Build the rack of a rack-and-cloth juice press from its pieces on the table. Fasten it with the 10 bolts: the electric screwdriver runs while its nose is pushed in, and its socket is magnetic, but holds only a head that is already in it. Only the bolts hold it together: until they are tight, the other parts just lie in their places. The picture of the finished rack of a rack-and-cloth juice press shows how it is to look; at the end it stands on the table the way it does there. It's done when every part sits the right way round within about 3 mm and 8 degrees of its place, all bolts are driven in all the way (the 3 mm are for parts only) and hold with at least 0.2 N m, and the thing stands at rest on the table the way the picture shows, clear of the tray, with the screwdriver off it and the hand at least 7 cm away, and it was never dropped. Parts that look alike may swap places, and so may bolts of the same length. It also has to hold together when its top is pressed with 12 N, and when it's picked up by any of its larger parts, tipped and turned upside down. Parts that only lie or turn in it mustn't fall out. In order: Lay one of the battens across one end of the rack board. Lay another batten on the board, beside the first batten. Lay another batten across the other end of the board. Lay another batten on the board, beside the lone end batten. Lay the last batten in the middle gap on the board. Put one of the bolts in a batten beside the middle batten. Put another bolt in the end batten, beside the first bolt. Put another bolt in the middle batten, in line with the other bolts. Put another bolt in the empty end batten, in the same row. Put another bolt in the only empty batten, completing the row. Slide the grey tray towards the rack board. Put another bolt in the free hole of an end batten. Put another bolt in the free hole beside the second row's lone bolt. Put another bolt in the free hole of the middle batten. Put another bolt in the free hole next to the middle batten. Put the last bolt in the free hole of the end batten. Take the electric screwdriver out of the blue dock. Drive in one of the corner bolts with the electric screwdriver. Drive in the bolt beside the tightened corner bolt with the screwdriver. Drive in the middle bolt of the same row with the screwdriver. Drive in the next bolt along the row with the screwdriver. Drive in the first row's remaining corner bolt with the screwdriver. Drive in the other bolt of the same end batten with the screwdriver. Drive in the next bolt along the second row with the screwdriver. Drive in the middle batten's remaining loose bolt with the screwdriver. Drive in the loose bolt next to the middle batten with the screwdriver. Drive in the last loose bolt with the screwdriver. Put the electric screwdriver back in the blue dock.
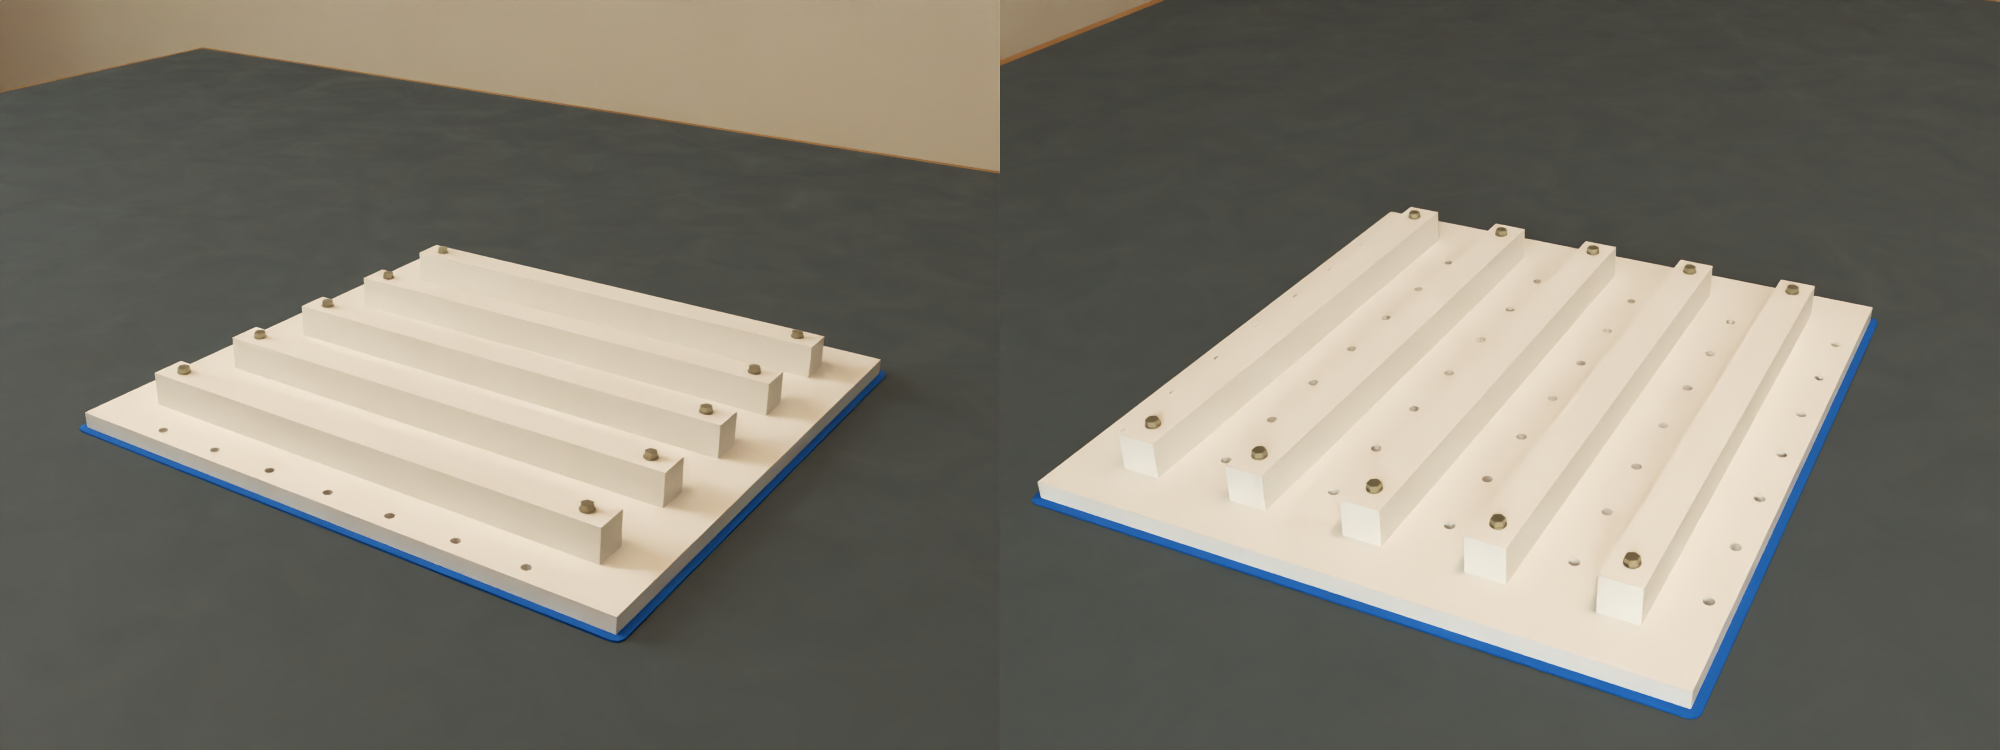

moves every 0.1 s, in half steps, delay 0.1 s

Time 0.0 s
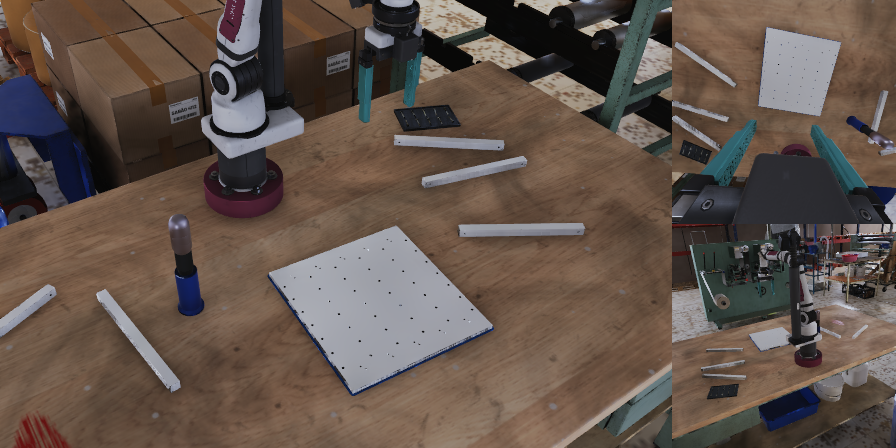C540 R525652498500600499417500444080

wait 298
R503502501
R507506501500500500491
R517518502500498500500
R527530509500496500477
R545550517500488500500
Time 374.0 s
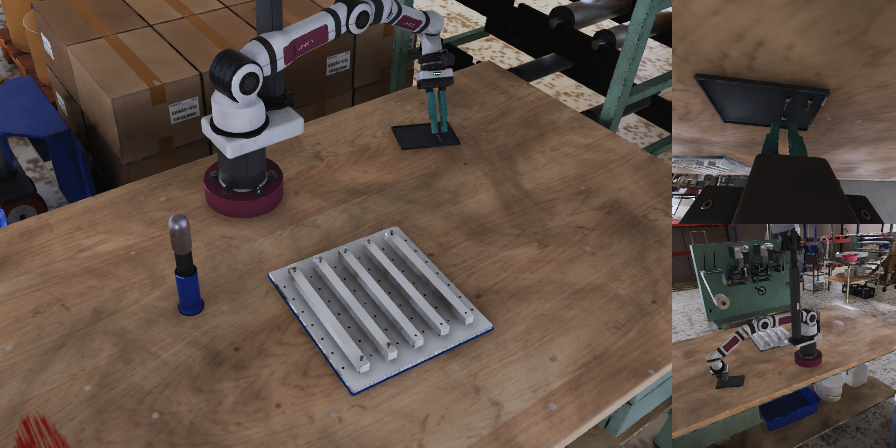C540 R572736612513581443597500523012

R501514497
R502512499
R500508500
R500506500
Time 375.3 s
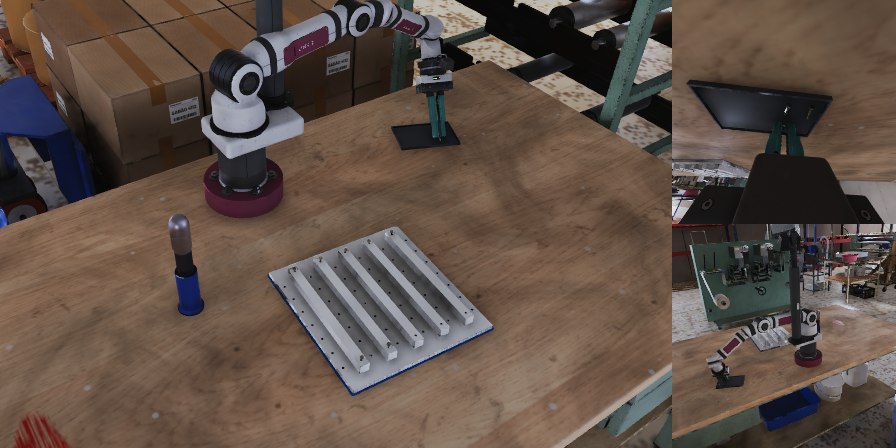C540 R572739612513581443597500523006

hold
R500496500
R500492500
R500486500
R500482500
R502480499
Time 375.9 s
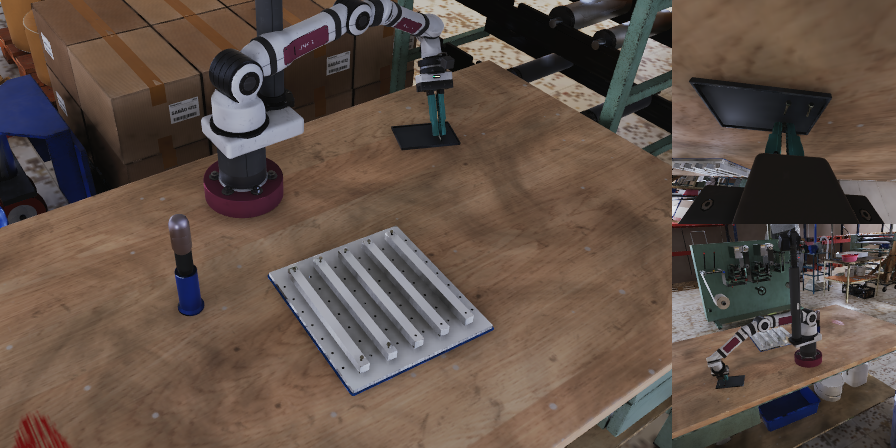C540 R572738612514581443597500523006

R502484499
hold
hold
hold
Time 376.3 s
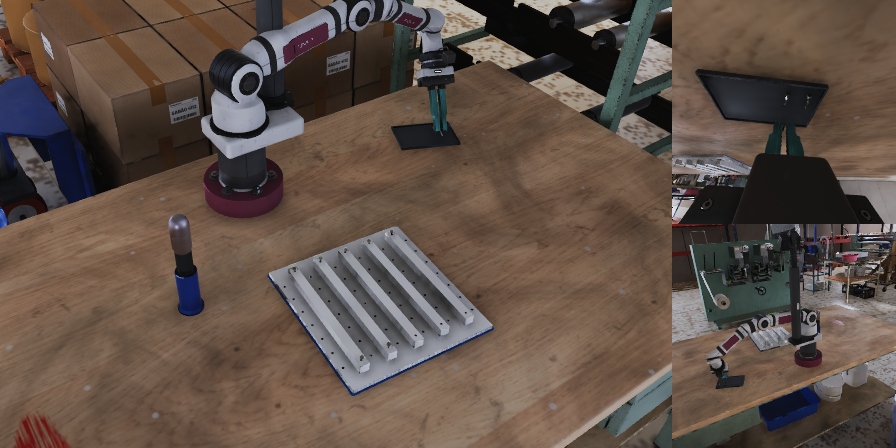C540 R572735612513581443597500523006

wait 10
R498496501
R497488499
R494480489499502503500
R491472473500504504500
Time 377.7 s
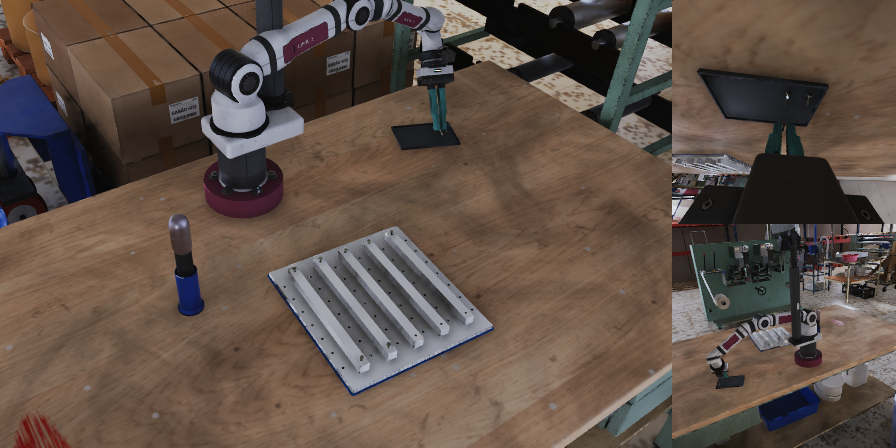C540 R572734612514581443597500523006

R485470445501508511500
R479474416502514521500
R475480405506520529500
R473482408511522530500
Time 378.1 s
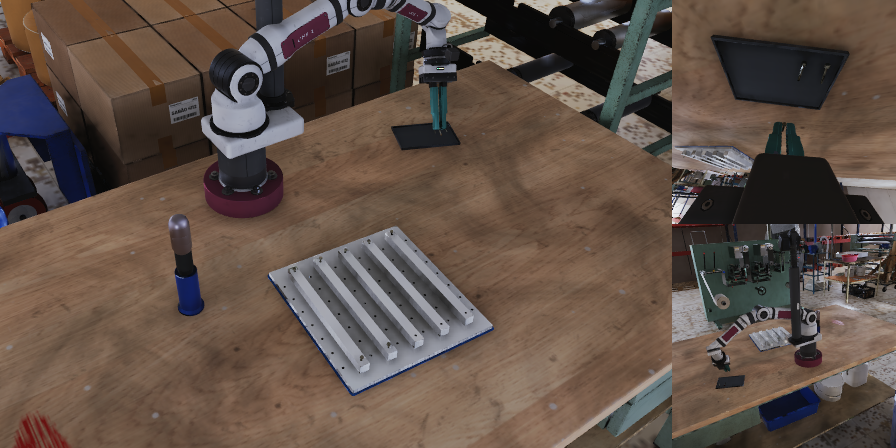C540 R569728602505583444598507518006

R469486415515524528500
R466490416518524527500
R468492417521524523500
R473492417522526520500
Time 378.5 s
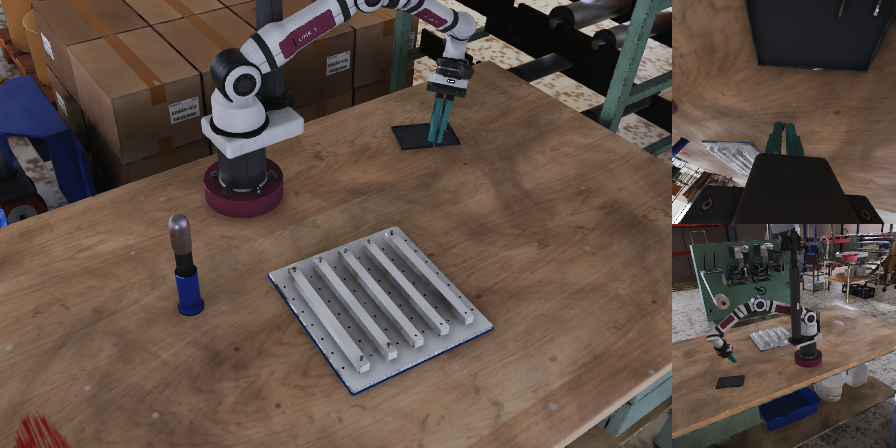C540 R563726584480587454597524504006

R477492417523526518500
R480490418523528515500
R482492422524528512500
R484492425525528509500
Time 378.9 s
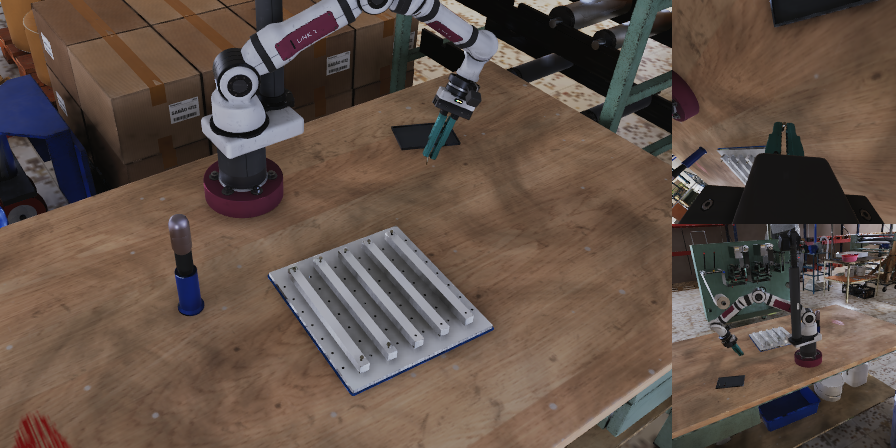C540 R558724567463589474593536492006

R484494430525528505500
R483494432524528503500
R481494433523530501500
R481494433524530499500
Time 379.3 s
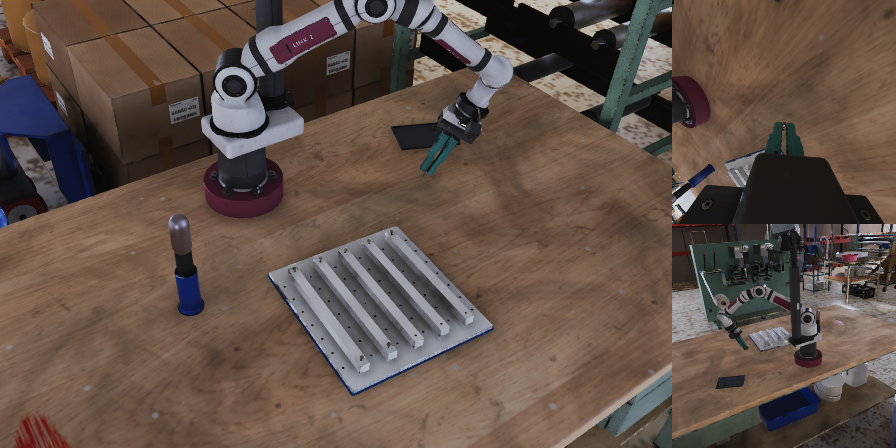C540 R555723553456590499588543481006

R486494433522530495500
R487494430521530493500
R487494430520528492500
R487496432521528489500
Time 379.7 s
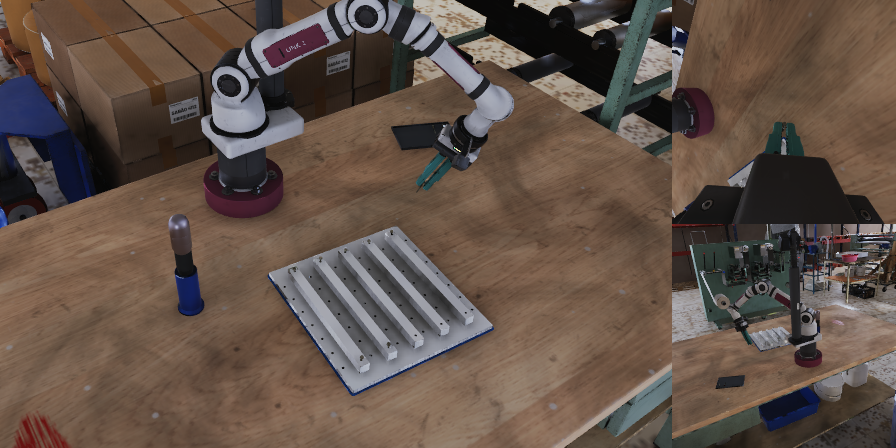C540 R552721539461589524584545470006

R490498433520530487500
R493500434519530485500
R494500431517530485500
R493500429516530483500
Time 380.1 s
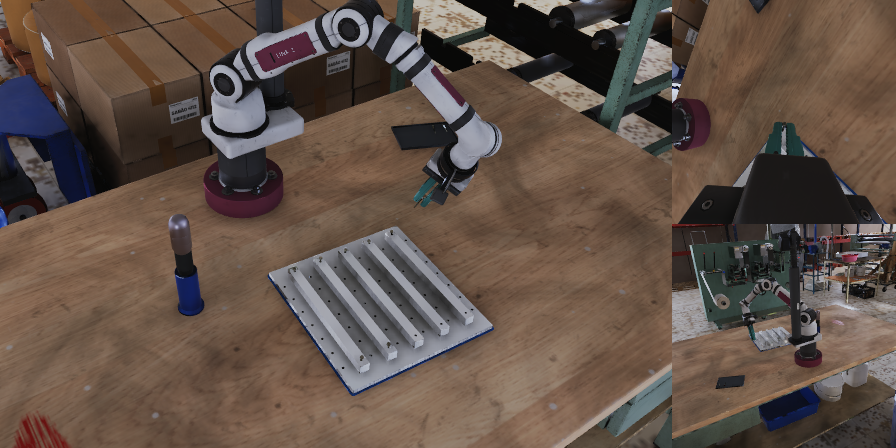C540 R550721525477586545581543459006

R491498426515530481500
R489496422511528478500
R490498420509528478500
R490502420508528476500
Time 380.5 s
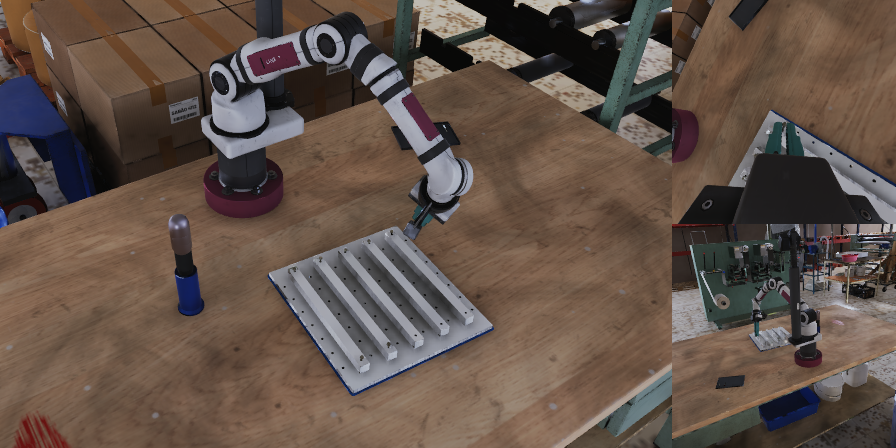C540 R548720510499582557576537447006

R489504418507528474500
R489504413504528473500
R492502410501528472500
R493502409499526471500
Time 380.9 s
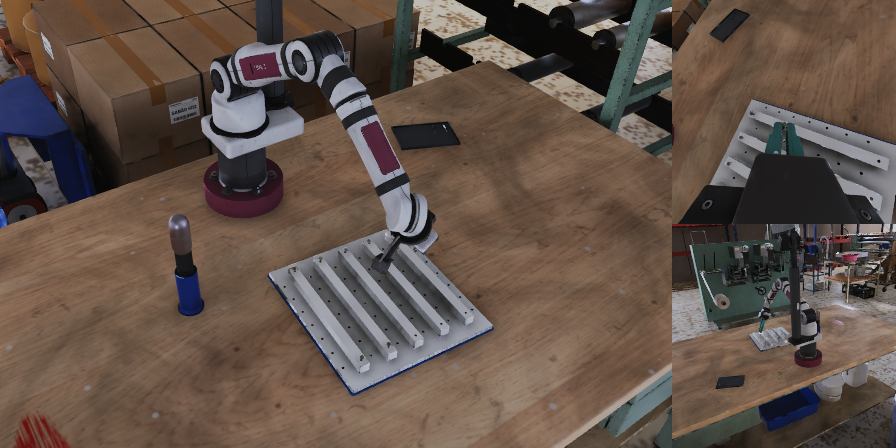C540 R546720493525577559570527434006

R494502406496526471500
R494502406494526471500
R491504401490524472500
R487504396486522473500
